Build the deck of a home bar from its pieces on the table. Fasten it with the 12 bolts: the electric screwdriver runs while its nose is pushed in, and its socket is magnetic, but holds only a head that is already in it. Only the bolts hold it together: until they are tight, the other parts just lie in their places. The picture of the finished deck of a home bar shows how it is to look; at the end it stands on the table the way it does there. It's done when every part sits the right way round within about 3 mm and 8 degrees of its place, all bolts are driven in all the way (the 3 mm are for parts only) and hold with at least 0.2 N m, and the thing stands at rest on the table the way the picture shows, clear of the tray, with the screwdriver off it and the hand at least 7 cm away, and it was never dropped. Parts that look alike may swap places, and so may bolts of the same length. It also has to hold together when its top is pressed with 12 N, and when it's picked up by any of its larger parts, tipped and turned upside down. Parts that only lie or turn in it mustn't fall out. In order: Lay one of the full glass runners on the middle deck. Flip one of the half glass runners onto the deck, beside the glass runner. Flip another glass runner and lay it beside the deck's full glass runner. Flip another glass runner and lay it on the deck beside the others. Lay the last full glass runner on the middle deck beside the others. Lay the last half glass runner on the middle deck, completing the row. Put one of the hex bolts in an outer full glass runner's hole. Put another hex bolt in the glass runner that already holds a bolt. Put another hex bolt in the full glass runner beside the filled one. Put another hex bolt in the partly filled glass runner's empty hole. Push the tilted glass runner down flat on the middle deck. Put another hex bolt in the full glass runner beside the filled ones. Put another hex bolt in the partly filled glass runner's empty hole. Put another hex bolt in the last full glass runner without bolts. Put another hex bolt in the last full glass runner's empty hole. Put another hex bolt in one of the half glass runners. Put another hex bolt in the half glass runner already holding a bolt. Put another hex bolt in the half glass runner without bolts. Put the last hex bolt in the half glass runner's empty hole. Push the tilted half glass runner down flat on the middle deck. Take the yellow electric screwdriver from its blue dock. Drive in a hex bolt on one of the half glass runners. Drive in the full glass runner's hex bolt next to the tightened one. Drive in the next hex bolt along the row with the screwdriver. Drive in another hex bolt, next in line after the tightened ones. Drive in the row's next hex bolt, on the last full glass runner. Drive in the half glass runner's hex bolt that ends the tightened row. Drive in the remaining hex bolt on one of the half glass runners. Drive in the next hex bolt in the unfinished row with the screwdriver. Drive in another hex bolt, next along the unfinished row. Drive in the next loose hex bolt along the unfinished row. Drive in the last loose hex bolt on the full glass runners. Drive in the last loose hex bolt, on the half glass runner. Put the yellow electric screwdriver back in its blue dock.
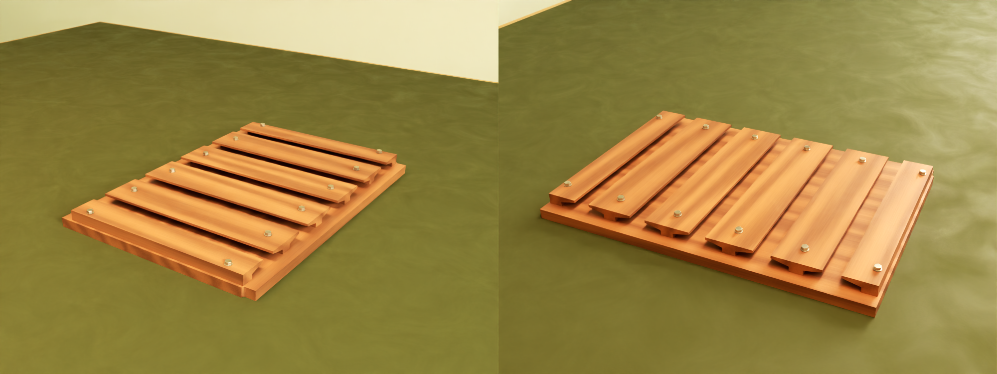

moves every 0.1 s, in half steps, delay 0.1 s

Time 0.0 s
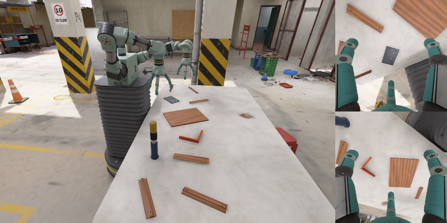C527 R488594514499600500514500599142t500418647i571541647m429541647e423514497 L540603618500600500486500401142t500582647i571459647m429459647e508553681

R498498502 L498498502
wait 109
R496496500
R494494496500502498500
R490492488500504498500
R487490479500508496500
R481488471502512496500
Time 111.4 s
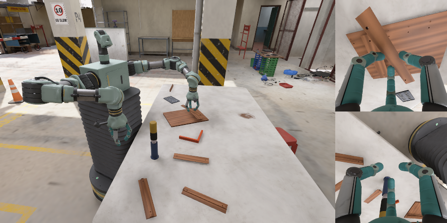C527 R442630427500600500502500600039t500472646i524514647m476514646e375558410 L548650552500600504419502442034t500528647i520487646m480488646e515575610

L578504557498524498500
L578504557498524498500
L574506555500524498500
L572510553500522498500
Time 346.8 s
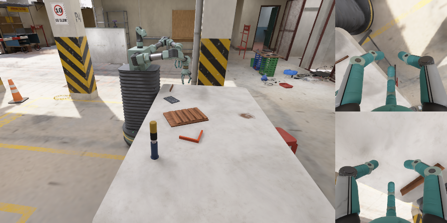C527 R549650716500600500400500502063t500460647i534520646m466520646e512567660 L536630807500600499514501599036t500526647i522487646m478487647e491559861

hold
hold
hold
hold
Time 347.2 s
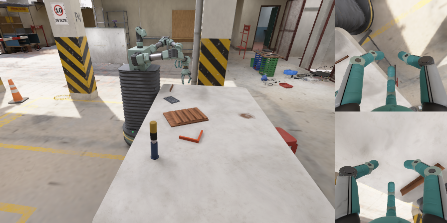C527 R549650715500600501400500502063t500460647i534520646m466520646e512567660 L536630807500600500514500599036t500526647i522487646m478487647e491559861

hold
hold
hold
hold
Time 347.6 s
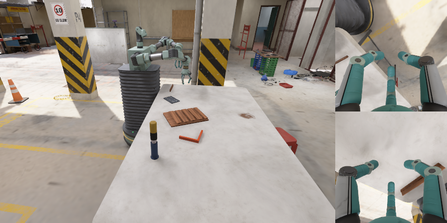C527 R549650716500600500400500502063t500460647i534520646m466520646e512567660 L536630807500600499514501599036t500526647i522487646m478487647e491559861

hold
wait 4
Lt500507502i506496502m494497502
Lt500524505i521488505m479488505
Lt500539503i537479503m463479503
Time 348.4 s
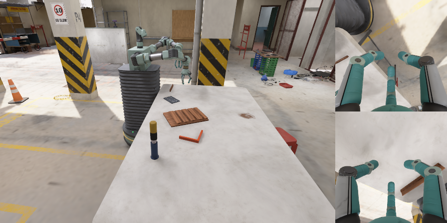C527 R549650715500600500400500502063t500460647i534520646m466520646e512567660 L536630807500600499514501599038t500527647i523487647m477487647e491559861

Lt500543498i541477498m459476498
Lt500530496i530483495m470483495
Lt500520495
hold
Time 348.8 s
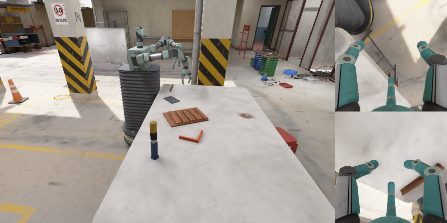C527 R549650715500600500400500502063t500460647i534520646m466520646e512567660 L536630807500600499514501599134t500574649i565463649m435462649e491559861

hold
Lt500500501
Lt500499501
Lt500499500
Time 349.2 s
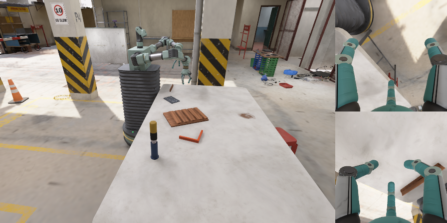C527 R549650715500600500400500502063t500460647i534520646m466520646e512567660 L536630807500600499514501599142t500583646i571459647m429460647e491559861

hold
Lt500498500i499500500m501500500
R496490496 L496498496500506500500t500496501i494503502m505503502
R496482494 L494500492500514500500t500489503i486508504m514508504
R491470482 L493504484500530500500t500478505i472516506m528516506
R483462467 L491506474500544500500t500470504i461522502m539522502
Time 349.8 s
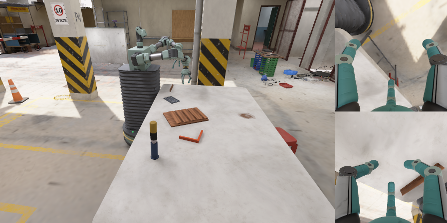C527 R549649715500600500400500502063t500460647i534520646m466520646e512566660 L536630807500600499516501599136t500577648i565462648m435462649e492559861

R470458443 L489510466500562500500t500470501i461522497m539522497
R461458420 L488512455500574500500t500475496i468518491m532518491
R452464402 L486514451500584500500t500516495i522488495m478488495
R446470390 L484514449500588498500t500518496i530483498m470483498
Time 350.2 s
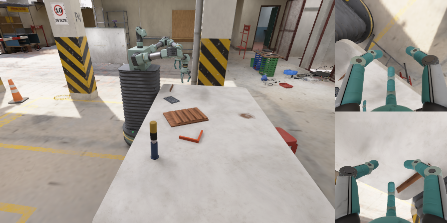C527 R546644709500600500400500502063t500460647i534520646m466520646e509562653 L535632803500600499542501591045t500541651i522487648m478487648e494559859

R442474384 L484514449500590498500t500517497i530483499e533488467
R440476382 L484516451500590498500t500497498i507496498m493496498
R438476382 L484514451500590500500t500496499i500500499m500500499
R440476382 L484516453500590500500t500495500i498501500
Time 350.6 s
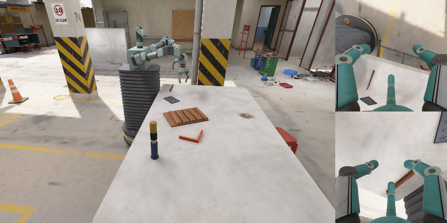C527 R538640692500600501400500502063t500460647i534520646m466520646e500558637 L533635795500600500579500562099t500558646i550471647m451472647e499557854

R439478378 L482516453500590500500t500494500i495503500m505503500
R439478376 L482516453500590500500t500493500i493504500m507504500
R439478374 L484516453500590500500t500491500i491505500m505503500
R439474376 L484514451500590500500m506503500e532490457
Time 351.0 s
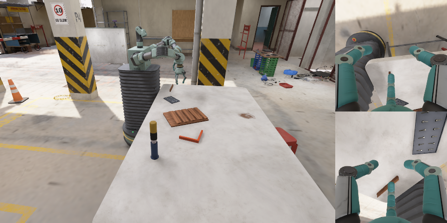C527 R529637674500600501400500502063t500460647i534520646m466520646e487555621 L531637789500600500598500519086t500550646i545474646m456474646e503556850

R441472376e395494426 L486514451500590500500t500493496i493504496m507504496
R441470378 L486514451500590500500t500494499i491505499m510506499
R446472388e402512438 L484514451500590500500t500482496i478513493m523513494
R452474400e412528445 L484514451498592500500t500476492i471517487m529517488
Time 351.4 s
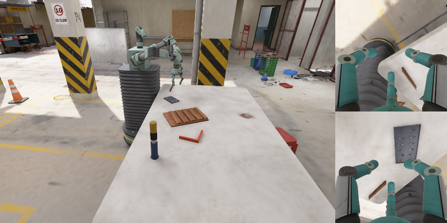C527 R520633655500600501400500502063t500460647i534520646m466520646e470555608 L529640781500600500596500472066t500541644i535480644m464479644e508555843

R461482422 L484514453498592500500t500475489i471517484m529517484
R470488443 L486516453498592500500t500482489i479512481m521512480
R481492467 L484516455500590500500t500513501i514492499m486492498
R489494484 L484518455500590500500t500513498
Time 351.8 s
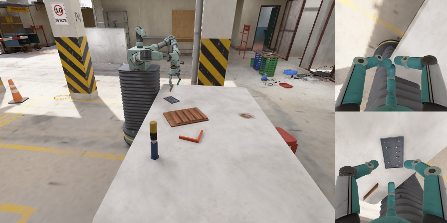C527 R514630641500600501400500502063t500460647i534520646m466520646e457559600 L527642773500600500572500431001t500513634i506498630m494498630e512554836

R494496496498500500500 L482518455500590500500t500513499
L484518453500590500500t500504498e528496443
L484518453500590500500t500502500i503498500
L484518453498590500500t500501499
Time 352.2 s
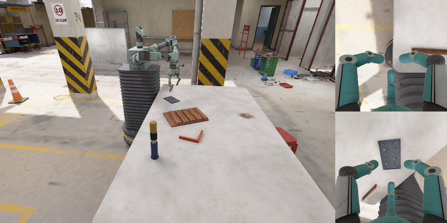C527 R513630639500600501400500502063t500460647i534520646m466520646e455559599 L525645766500600500532500405038t500527633i523487633m477487632e517554828

L484516455498590500500t500500499
L484514455498590500500
L486514455500590500500
L486516453500590500500
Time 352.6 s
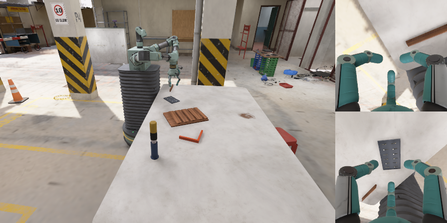C527 R513630639500600501400500502063t500460647i534520646m466520646e455559599 L522648759500600500485500401040t500528632i524486632m476486633e520553820

L486516455500590500500e518498437
L486516455500592500500
L486516455498592500500
L484516453498592500500
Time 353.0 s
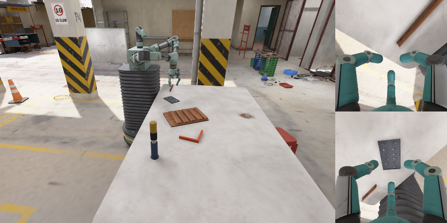C527 R513630639500600501400500502063t500460647i534520646m466520646e455559599 L520651752500600500442500419040t500528632i524486632m476486633e523553811

L484516453498590500500
L484514453500590500500
L484514453500590500500
L484514455500590500500
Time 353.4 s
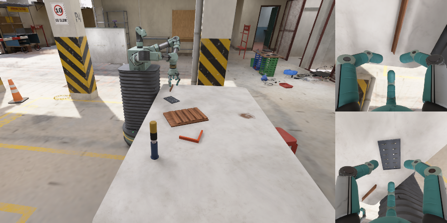C527 R513630639500600501400500502063t500460647i534520646m466520646e455559599 L518654745500600500411500455040t500528632i524486632m476486633e525553801

L484514457500584500500
L485514463500576500500
L489512472500560500500
L493508480498544500500
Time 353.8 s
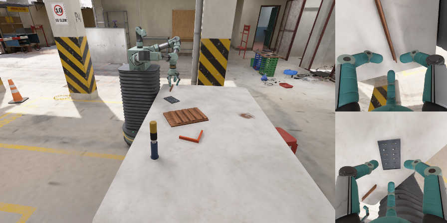C527 R513630639500600501400500502063t500460647i534520646m466520646e455559599 L516656738500600500400500499040t500528632i524486632m476486633e526554792

L497504486498528500500
hold
hold
hold
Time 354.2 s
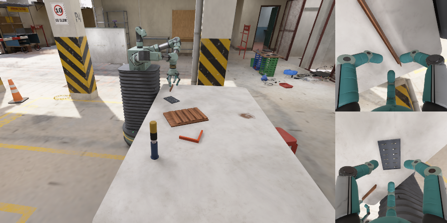C527 R513630639500600501400500502063t500460647i534520646m466520646e455559599 L515657735500600500402500518040t500528632i524486632m476486633e526554789

hold
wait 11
L498504502
L498512502
L498526504e504518488
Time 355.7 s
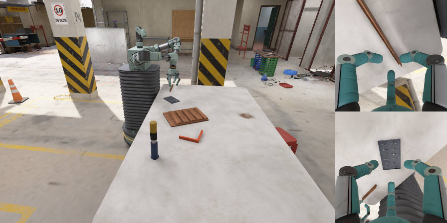C527 R513630639500600501400500502063t500460647i534520646m466520646e455559599 L515658735500600500402500519040t500528632i524486632m476486633e526554789

L500536504
L500544504
L500548504
L500546504
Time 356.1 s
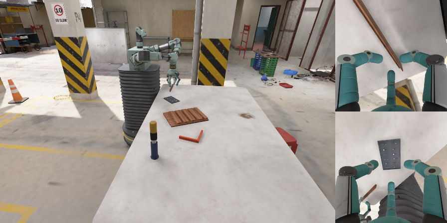C527 R513630639500600501400500502063t500460647i534520646m466520646e455559599 L516664735500600500402500519040t500528632i524486632m476486633e528559787

L498542502e512548496
L498536502
L496530502e510546508
L498522504
